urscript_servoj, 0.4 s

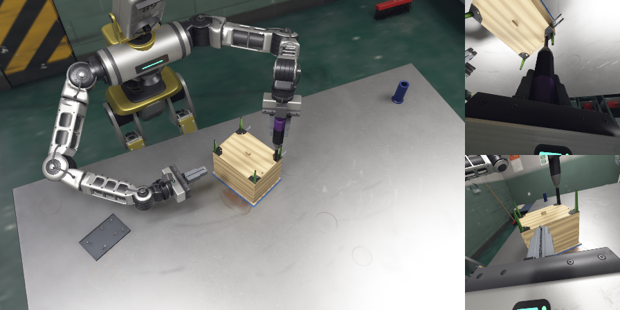R joints 52 42 -67 90 -30 47 -90, 457 -16 935, -1 100 -8, 100 1 0, 2. L joints 92 44 -64 86 88 -99 3, 531 221 1066, 25 -19 -95, 62 78 1, 34. Torso joints 365. Base. Camera 1176 -326 2148, -49 29 -82, 52 85 -1
servoj([0.9096, 0.7309, -1.1648, 1.5740, -0.5272, 0.8173, -1.5794]) # right
rq_move(251) # right
servoj([1.5973, 0.7721, -1.1159, 1.5005, 1.5342, -1.7260, 0.0511]) # left
rq_move(177) # left
set_torso([0.365])
set_base([0.000, 0.000, 0.0000])

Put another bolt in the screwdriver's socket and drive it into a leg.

servoj([0.9106, 0.7298, -1.1709, 1.5682, -0.5213, 0.8186, -1.5895]) # right
rq_move(255) # right
servoj([1.5807, 0.7638, -1.0891, 1.4983, 1.5197, -1.7444, 0.0503]) # left
rq_move(200) # left
set_torso([0.367])
set_base([0.000, 0.000, -0.0002])
